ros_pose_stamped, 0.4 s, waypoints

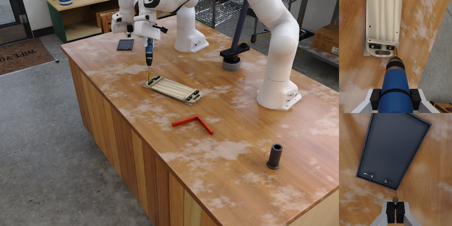R 357 -549 88, -1 -6 -100, -98 19 0, 2. L 428 -172 188, 29 48 -83, 78 38 49, 36. Camera 1173 1180 917, -43 -67 -60, -84 55 -2
right_pose: {position: {x: 0.3566, y: -0.5495, z: 0.0876}, orientation: {x: 0.638, y: -0.770, z: 0.019, w: 0.022}}
right_gripper: {position: 0.0018}
left_pose: {position: {x: 0.4281, y: -0.1721, z: 0.1879}, orientation: {x: 0.474, y: 0.830, z: 0.292, w: 0.006}}
left_gripper: {position: 0.0362}

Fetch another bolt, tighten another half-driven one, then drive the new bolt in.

right_pose: {position: {x: 0.3819, y: -0.5050, z: 0.1059}, orientation: {x: 0.393, y: -0.918, z: 0.021, w: 0.049}}
right_gripper: {position: 0.0000}
left_pose: {position: {x: 0.4340, y: -0.1685, z: 0.2110}, orientation: {x: 0.454, y: 0.845, z: 0.283, w: 0.000}}
left_gripper: {position: 0.0000}
